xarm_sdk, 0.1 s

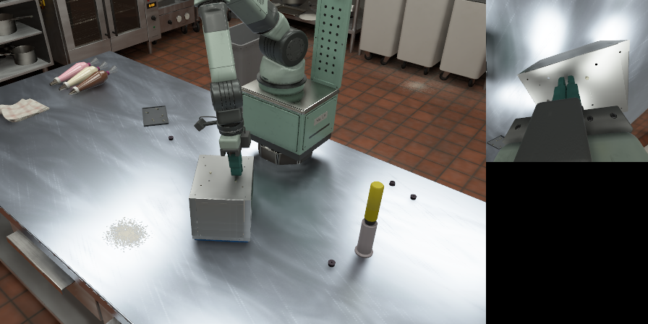R 374 106 165, -6 9 -99, 86 52 0, 6. Camera 1136 790 892, -62 -54 -57, -66 75 0
arm.set_servo_cartesian([374.1, 105.9, 164.5, -179.8, -6.1, 121.0])
arm.set_gripper_position(54)

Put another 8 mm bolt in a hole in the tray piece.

arm.set_servo_cartesian([374.2, 105.9, 163.5, -179.8, -6.1, 120.9])
arm.set_gripper_position(181)
